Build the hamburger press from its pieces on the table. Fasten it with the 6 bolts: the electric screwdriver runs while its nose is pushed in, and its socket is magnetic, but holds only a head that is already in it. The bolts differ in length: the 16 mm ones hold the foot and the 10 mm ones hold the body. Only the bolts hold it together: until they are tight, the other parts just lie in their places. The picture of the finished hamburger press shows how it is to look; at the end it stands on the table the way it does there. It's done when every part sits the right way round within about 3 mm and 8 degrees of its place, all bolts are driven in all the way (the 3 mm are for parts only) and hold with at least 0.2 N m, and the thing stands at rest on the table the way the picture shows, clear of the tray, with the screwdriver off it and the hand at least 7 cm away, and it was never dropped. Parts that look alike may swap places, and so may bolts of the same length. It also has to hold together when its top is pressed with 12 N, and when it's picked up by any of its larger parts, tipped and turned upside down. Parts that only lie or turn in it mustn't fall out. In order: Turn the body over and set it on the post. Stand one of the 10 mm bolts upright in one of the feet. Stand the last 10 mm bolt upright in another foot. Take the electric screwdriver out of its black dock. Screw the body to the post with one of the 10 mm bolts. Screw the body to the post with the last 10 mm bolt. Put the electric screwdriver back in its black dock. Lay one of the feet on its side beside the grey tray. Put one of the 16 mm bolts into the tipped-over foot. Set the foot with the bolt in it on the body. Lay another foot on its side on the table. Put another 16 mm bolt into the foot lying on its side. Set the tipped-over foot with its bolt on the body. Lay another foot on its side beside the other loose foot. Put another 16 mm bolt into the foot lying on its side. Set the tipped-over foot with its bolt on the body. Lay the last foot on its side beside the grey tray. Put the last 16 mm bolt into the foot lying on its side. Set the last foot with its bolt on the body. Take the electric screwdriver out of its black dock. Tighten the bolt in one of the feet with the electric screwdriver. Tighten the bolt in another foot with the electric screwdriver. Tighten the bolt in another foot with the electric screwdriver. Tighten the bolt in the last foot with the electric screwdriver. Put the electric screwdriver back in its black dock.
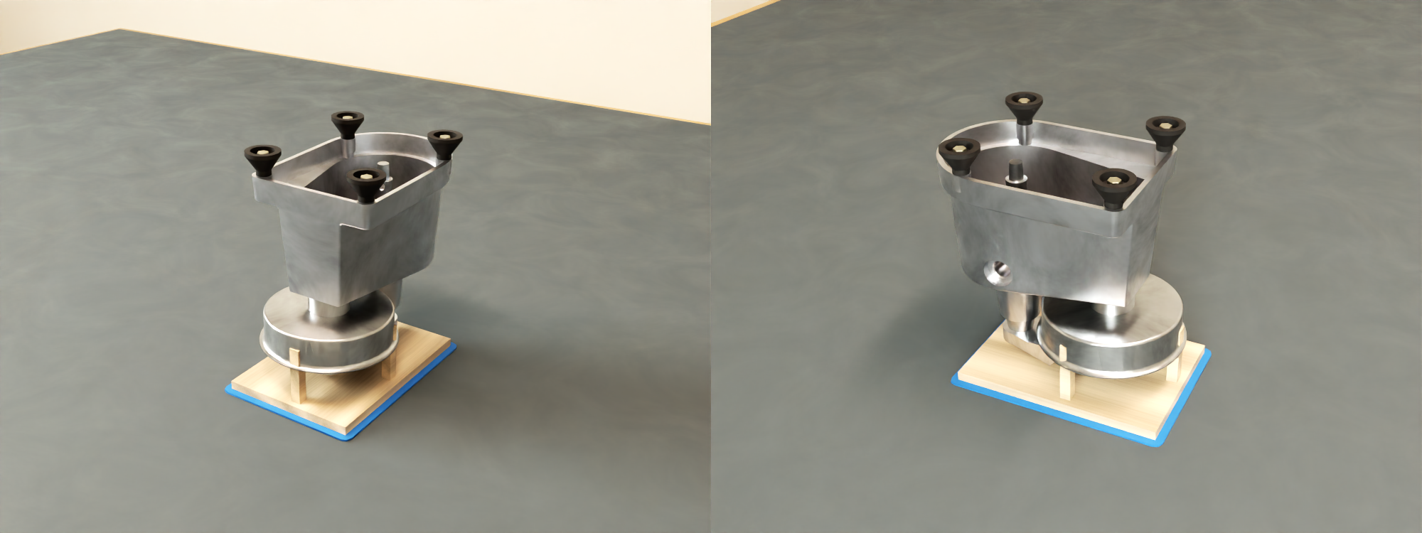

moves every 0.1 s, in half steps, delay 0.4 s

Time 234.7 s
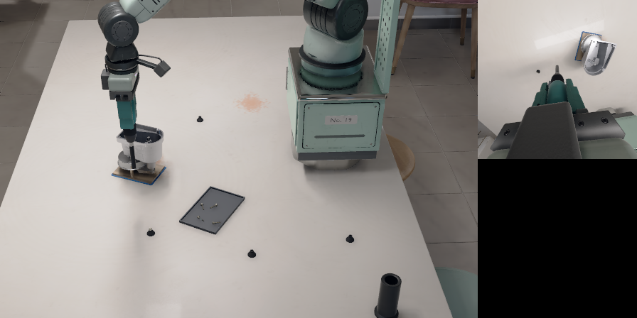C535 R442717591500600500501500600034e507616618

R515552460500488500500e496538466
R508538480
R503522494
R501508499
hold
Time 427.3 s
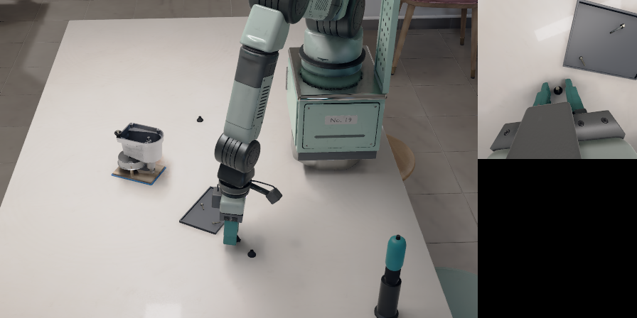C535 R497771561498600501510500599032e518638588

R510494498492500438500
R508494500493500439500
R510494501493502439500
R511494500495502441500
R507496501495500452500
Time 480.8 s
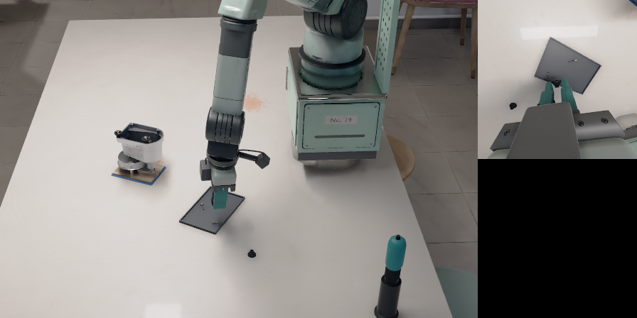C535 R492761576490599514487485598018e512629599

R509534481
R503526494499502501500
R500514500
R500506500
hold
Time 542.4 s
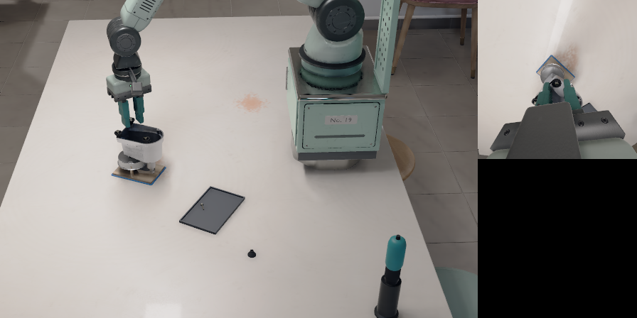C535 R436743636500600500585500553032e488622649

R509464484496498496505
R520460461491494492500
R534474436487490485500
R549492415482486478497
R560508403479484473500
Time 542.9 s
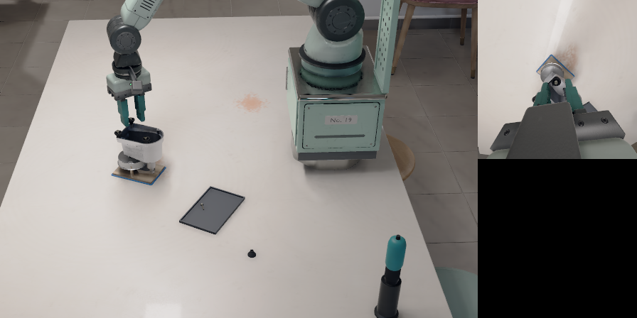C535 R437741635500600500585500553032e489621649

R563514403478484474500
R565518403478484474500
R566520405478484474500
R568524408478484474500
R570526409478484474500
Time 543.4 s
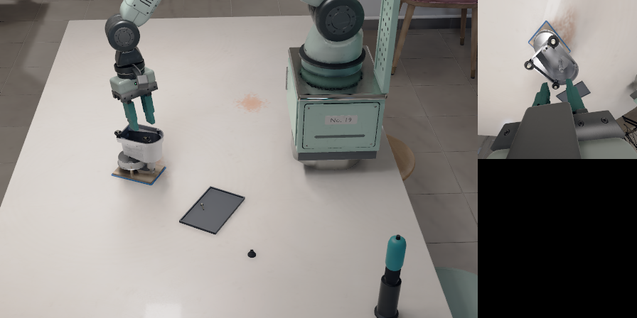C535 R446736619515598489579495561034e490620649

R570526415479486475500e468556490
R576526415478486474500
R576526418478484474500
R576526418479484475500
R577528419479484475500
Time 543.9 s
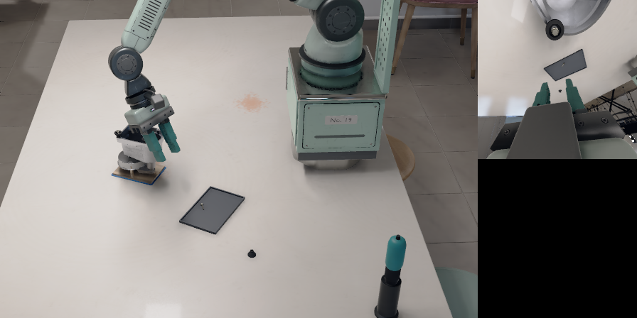C535 R464741594539588474568491573034e483630646

R579528420478486474500
R579530426479486475500
R581534430479486475500
R582538432479484475500
R575540439481486477500
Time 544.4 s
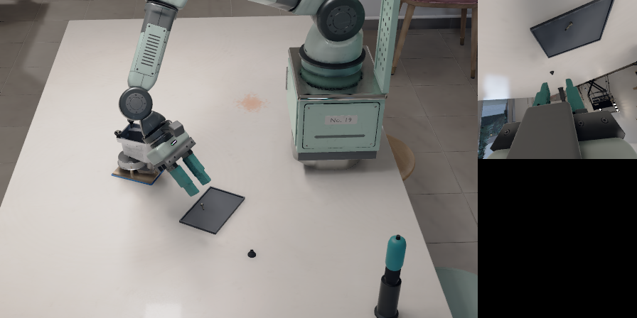C535 R483748573562571467554492583034e476647640

R570546445484488479500
R549548461487492485500
R532544475491496492500
R512534490496498496500
R503522497
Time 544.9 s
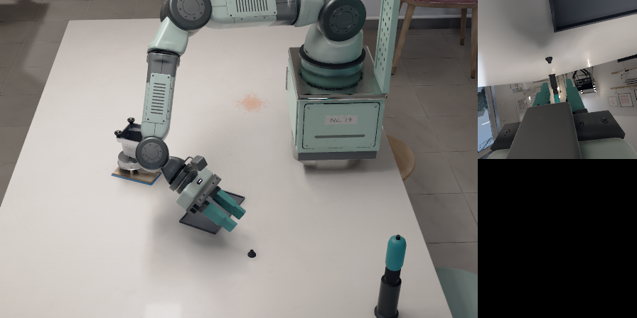C535 R504757555580549466541497591034e473670630

hold
hold
hold
hold
hold
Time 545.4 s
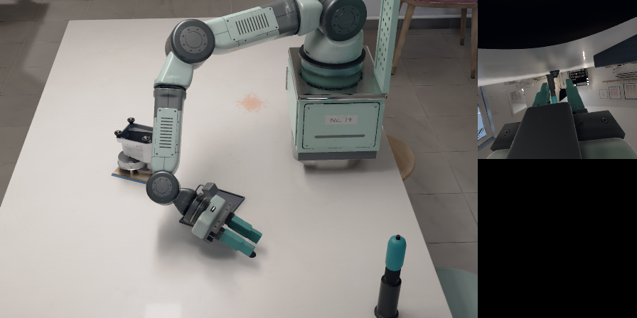C535 R511767549585540466537500593034e475685624

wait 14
R500504500
R497506500
R497508500
R499510501
R501510501
R500510500
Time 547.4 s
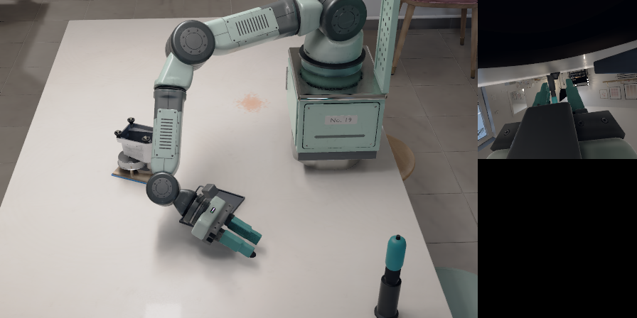C535 R511768549585541466537500593034e475685624

R500508500
R500506500
R500504500
R500504500
R500504500
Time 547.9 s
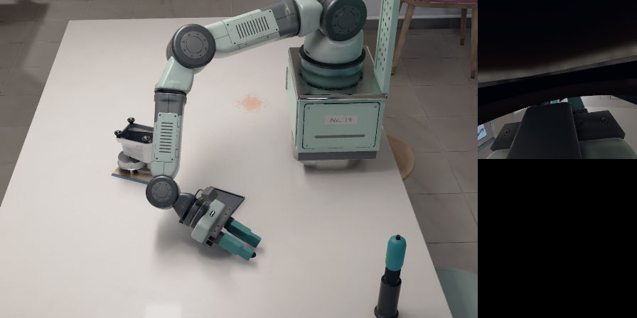C535 R511770549585541466537500593034e475687624

R500504500
R500504500
R500500500
hold
hold
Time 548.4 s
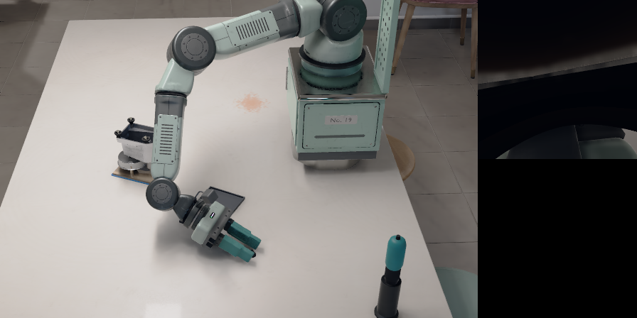C535 R511771549585541466537500593034e475688623

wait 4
R500500500500500500496
hold
hold
R500500500500500500496
R500500500500500500496
R500500500500500500496
R500500500500500500496
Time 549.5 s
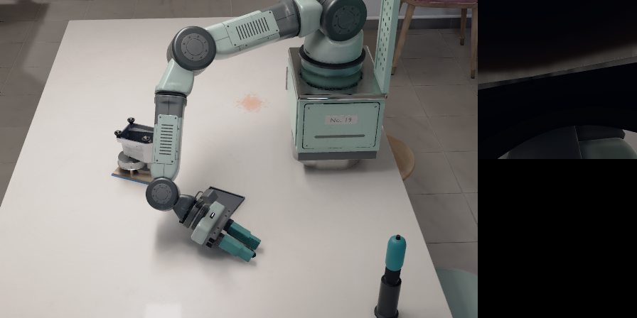C535 R511771549585541466537500593030e476688623

R500500500500500500496
R500500500500500500496
R500500500500500500496
hold
hold
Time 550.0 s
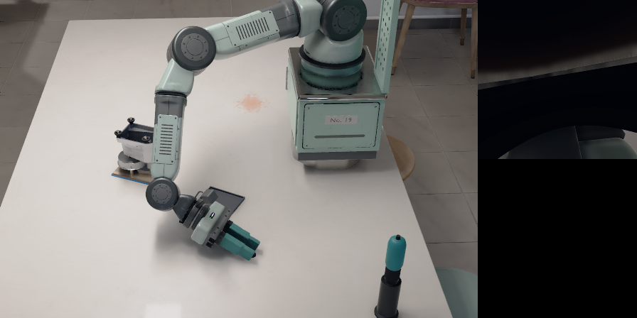C535 R511771549585541466537500593019e476688623

R500500500500500500496
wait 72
R501496501
R501484501500500503500
R499474504502500510500
R499474510505496524500
R499482518510494536500
R498494523513490548500
R495504526515490555500
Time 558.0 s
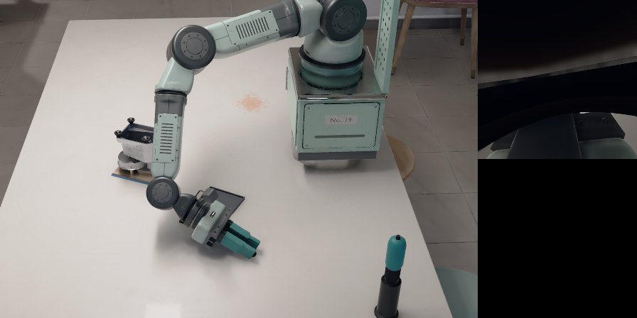C535 R511770549585541466537500593018e475687624

R497508527514490556500
R495506528514488559500
R494506527515488557500
R493504526515490557500
R491502527515490557500
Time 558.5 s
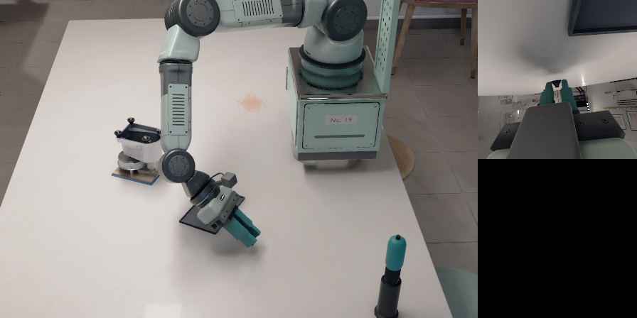C535 R510767554568569475531504595018e478663620

R491500527514490559500
R491498527514490559500
R493500526515490555500
R494506521513490550500
R495512517510492542500
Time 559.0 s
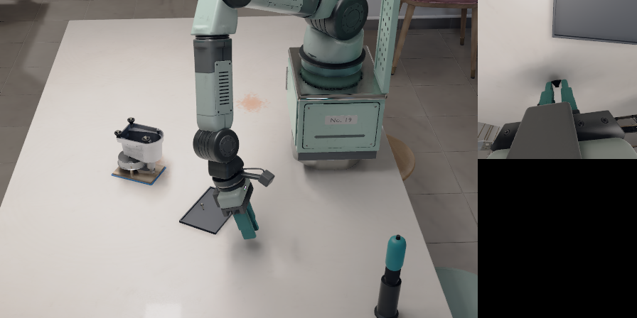C535 R509768561527596490520505598018e498639604

R495522512507496525500
R496526504503500511500
R500524503
R501512501
hold
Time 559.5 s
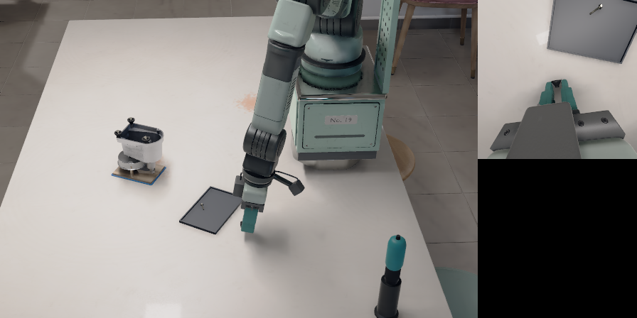C535 R507769567482598501510501600018e537634583

R500502500
hold
hold
hold
hold
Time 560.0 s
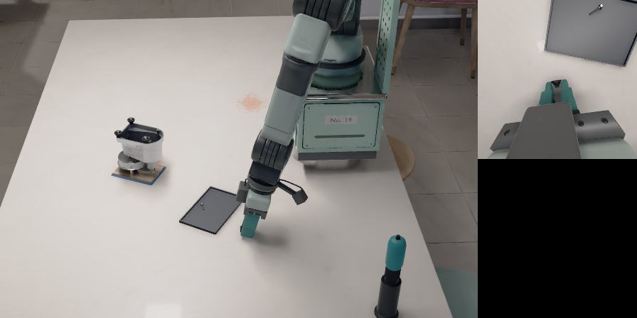C535 R507773567477597502510500600018e542638579

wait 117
R500500500500500500515
R500500500500500500514
hold
hold
hold
R500492500501500501500
R497478503501504501500
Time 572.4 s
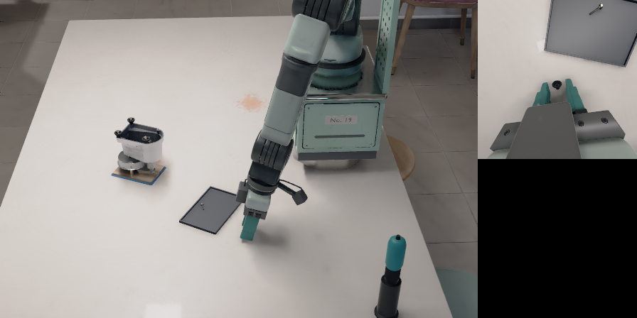C535 R507773567478597502510500600032e542638579

R488462510505514507500
R474454522510528512500
R466456531516538518500e551494495
R458464537519546520496
R455476540519550523500
R456486539519552523496
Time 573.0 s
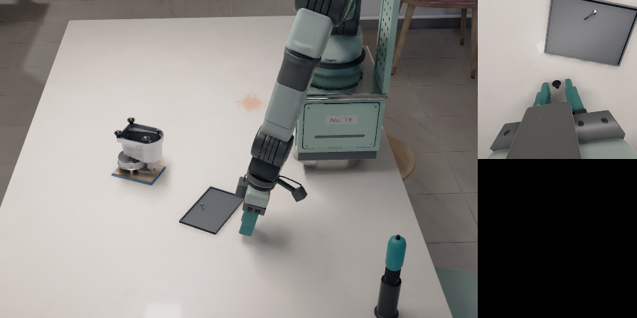C535 R505769568476597504514499599032e545636580

R458492540519552523496
R459494541519552523496
R461494543521552525496
R462496541519550523496
R461504540521550522496
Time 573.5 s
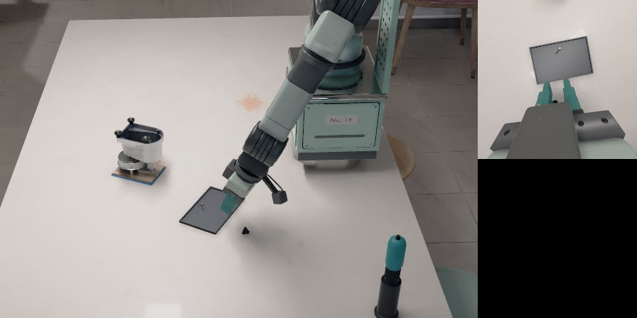C535 R495761577466589531552491585025e556640576

R461512540521550522496
R467522535518544519496
R477530528512534517500
R484534518509522511500
R492528506504510504500
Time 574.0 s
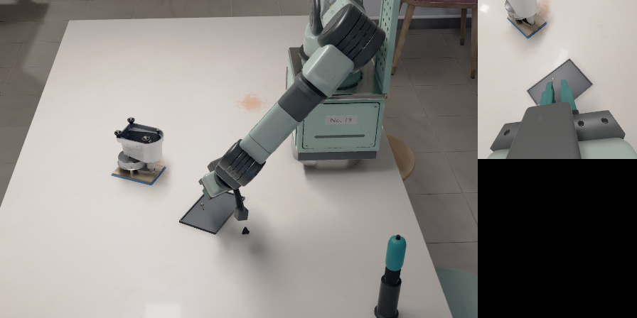C535 R485760588471574560586493550016e555657570

R497518500
R500508500
hold
R500500500
hold
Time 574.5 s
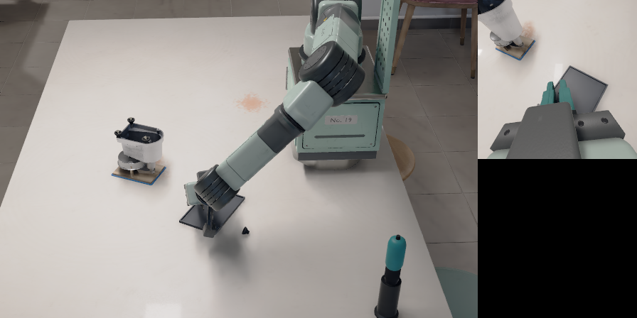C535 R479767594481564574597500525012e548673568

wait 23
R500504500
R501508501
R501510501
R500510500
R500508500
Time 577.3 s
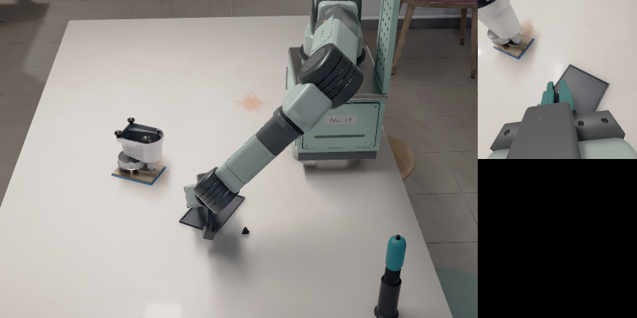C535 R479768594481564574597500525012e547674568

R500506500
R500506500
R500506500
R500506500
R500500500
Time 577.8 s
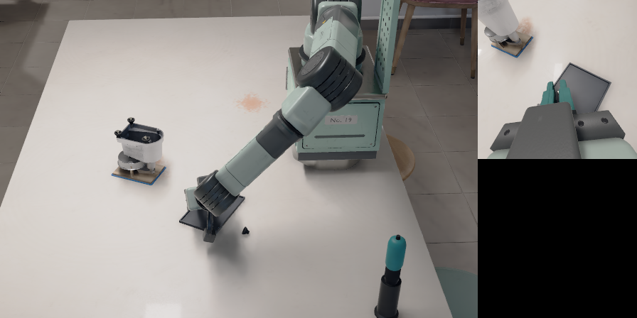C535 R480770594481564574597500525012e547676568

hold
hold
hold
hold
hold
hold
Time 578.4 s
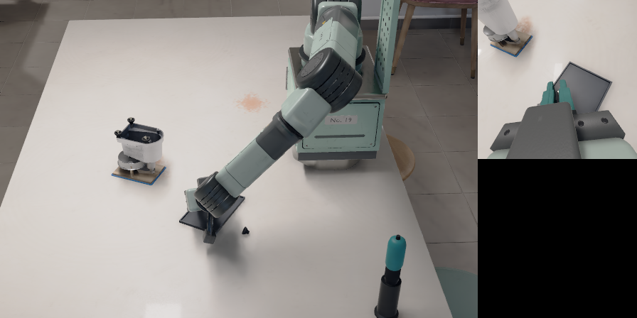C535 R479771594481564574597500525012e547676568

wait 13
R501498499
R501496499
hold
R500498500
hold
hold
hold
hold
hold
hold
R499500499
R500500497
hold
R501502499
R500504500
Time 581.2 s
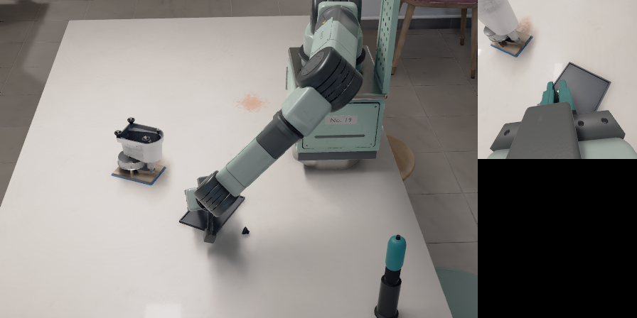C535 R480770594481564574597500525012e547676568

R500506500
R499506499
R500500500
hold
hold
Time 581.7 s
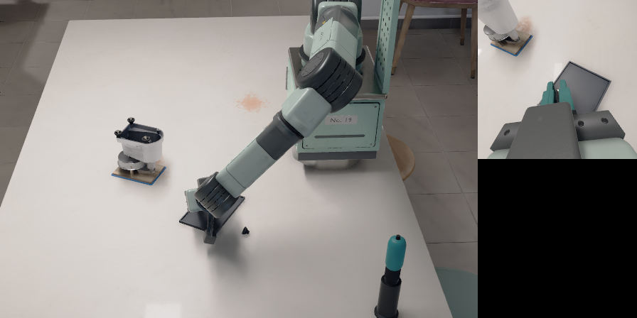C535 R480771593481564574597500525012e547676568

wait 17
R500500500500502500488
hold
hold
hold
hold
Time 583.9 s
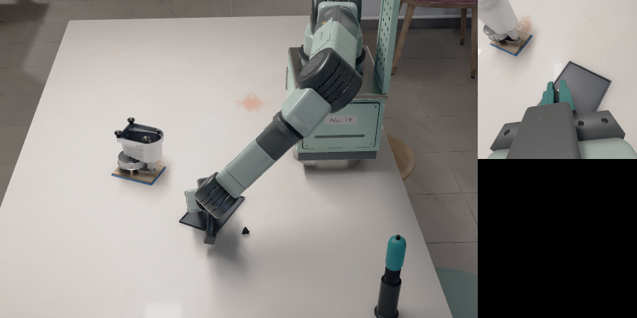C535 R480771593481564574597500525012e547676568

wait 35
R499496499
R498482496500498500500
R497472486500492500500
R496468466500480500500
R491476442500466500500
R487488420500454500500
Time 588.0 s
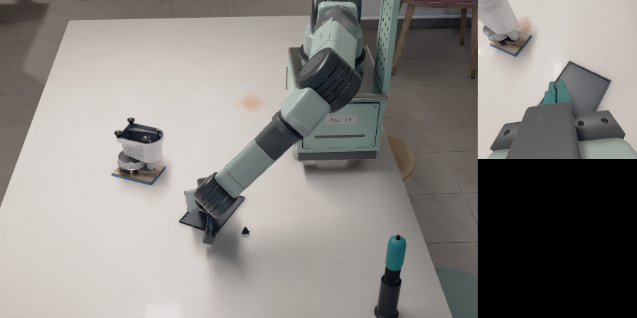C535 R479770593482564574597500524006e546676568

R485502410500448503500
R485508407500446503500
R487512414500450500500
R490518434500462500500
R496522461500476500500
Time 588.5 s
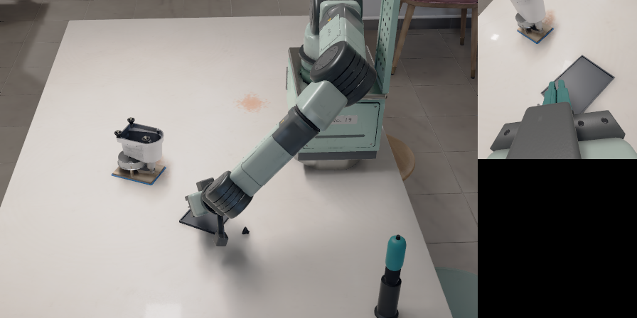C535 R477765580463564567587500549006e553673568

R498522482500488500500
R497514494
R499508501
hold
hold
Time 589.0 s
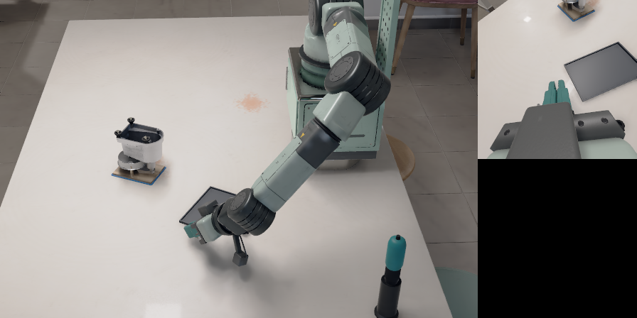C535 R475769563442564551566500575006e561678567

R500500500
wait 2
R500502500
R500504500
R500504500
R500504500
R500504500
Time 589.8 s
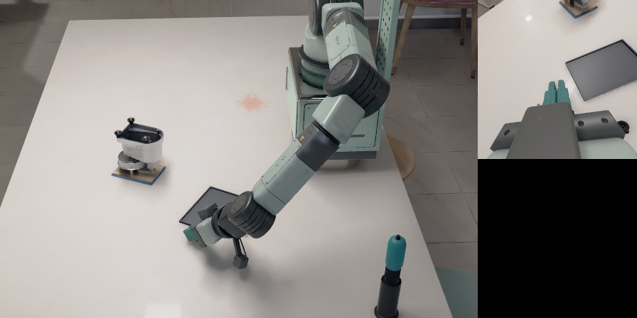C535 R475770563442564550566500576006e560679567

R500506500
hold
R500500500
hold
hold
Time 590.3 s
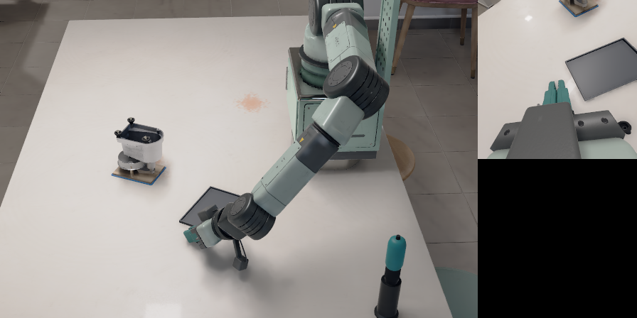C535 R475771563442564550566500575006e560680567

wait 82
R500500500500500500514
R499500501500500500509
hold
hold
hold
R500490500497500497500
R500480500494500495500
R499476499487500485500
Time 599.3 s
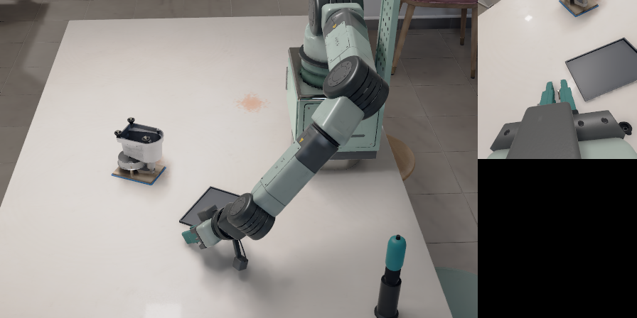C535 R474771563442564550566500575015e560680567

R499482501479500475500
R496488502470500464500
R499498501466500460500
R499498501463500458500
R500500500463500458500
R499498501463500458500
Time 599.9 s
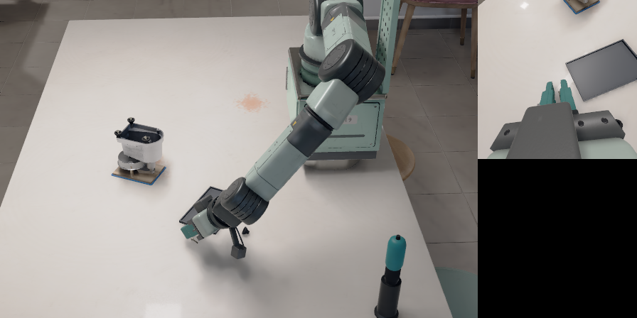C535 R474767563449574544566500576015e556669568

R500498500463500458500
R499506499470500464500
R499516499478500474500
R501522499487500485500
R500522500494500492500
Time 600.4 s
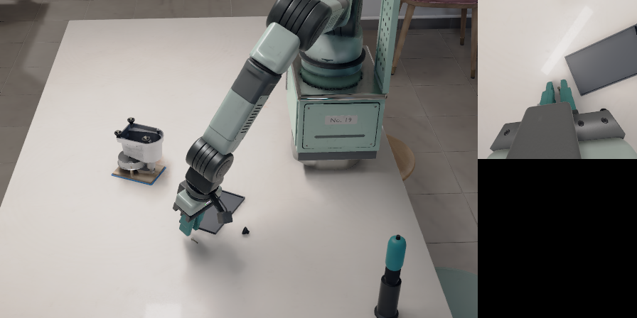C535 R474767564480596517565500576015e528646580

R501514499
R500506500
hold
hold
hold
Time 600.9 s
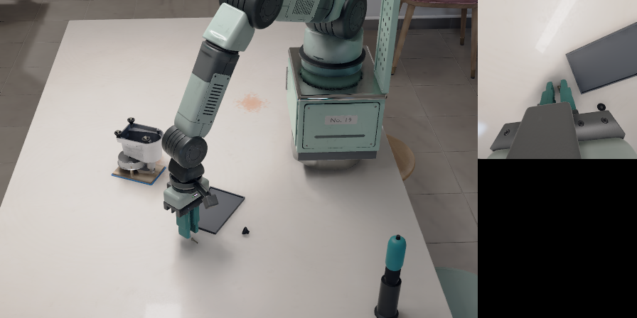C535 R474771564500600500565500576015e508643592

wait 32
R500502500
R501506499500498500500
R501508499
R500510500500498500500
R500508500
R500506500
